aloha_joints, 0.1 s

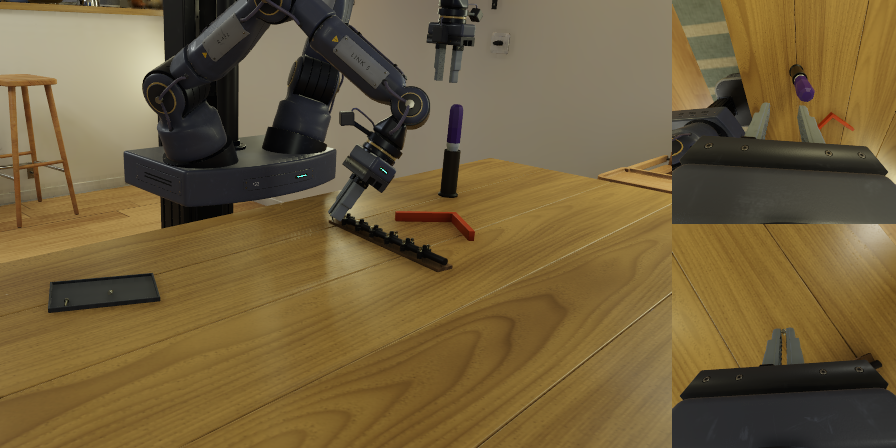R joints -22 61 -11 71 -31 83 -31, 509 -163 71, -28 -48 -83, -88 48 2, 6. L joints -33 1 -41 98 -20 79 -105, 372 338 283, -1 -1 -100, 98 -18 -1, 38. Torso joints 456. Base. Camera 1264 -976 397, -65 70 -30, 72 69 5
[-0.580, 0.018, -0.718, 1.706, -0.343, 1.387, -1.832, 0.35, -0.376, 1.066, -0.192, 1.237, -0.549, 1.454, -0.548, 0.06, 0.456, 0.000, 0.000, 0.000]

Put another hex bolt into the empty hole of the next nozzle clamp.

[-0.580, 0.018, -0.718, 1.705, -0.342, 1.387, -1.832, 0.35, -0.462, 1.181, -0.186, 1.130, -0.600, 1.552, -0.584, 0.00, 0.456, 0.000, 0.000, 0.000]
